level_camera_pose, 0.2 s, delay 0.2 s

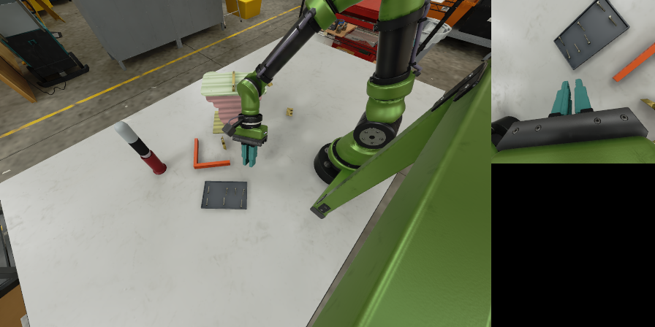R 12 458 283, -1 88 -47, -88 22 43, 12. Camera 1291, 0 86 51, 100 0 0
R503615321499588453412522543012

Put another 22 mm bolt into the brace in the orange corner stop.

R496618307494570429401507514012
